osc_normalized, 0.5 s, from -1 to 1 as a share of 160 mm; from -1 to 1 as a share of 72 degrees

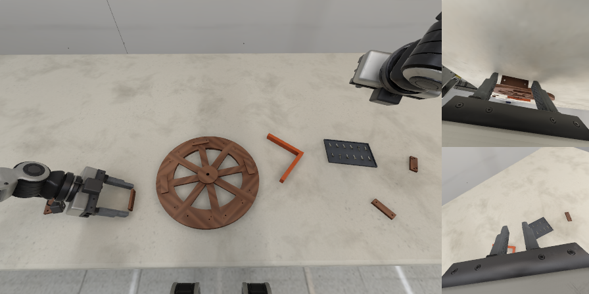R 466 -311 295, 68 -31 -66, -41 -91 0, 29. L 329 265 16, 7 -70 -71, 99 10 0, 71. Base. Head 0 53. Camera 114 0 545, 60 0 -80, 0 -100 0

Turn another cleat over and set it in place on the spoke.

[0.000, 0.000, 0.000, 0.000, 0.000, 0.000, 0.48, 0.000, 0.000, 0.000, 0.000, 0.000, 0.000, 0.15, 0.000, 0.000, 0.000, 0.000, 0.000]
